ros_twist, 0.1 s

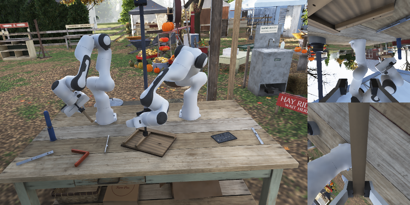R 228 -478 188, -40 36 -85, 45 -73 -52, 17. L 430 -58 182, -73 -57 -38, 60 -80 6, 40. Camera 1645 70 798, -93 -1 -38, 1 100 -5

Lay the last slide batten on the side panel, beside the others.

right_twist: {linear: {x: 0.068, y: 0.215, z: 0.049}, angular: {x: 0.19, y: 0.75, z: -0.64}}
right_gripper: {position: 0.000}
left_twist: {linear: {x: 0.000, y: 0.000, z: 0.000}, angular: {x: 0.00, y: 0.00, z: 0.00}}
left_gripper: {position: 0.040}
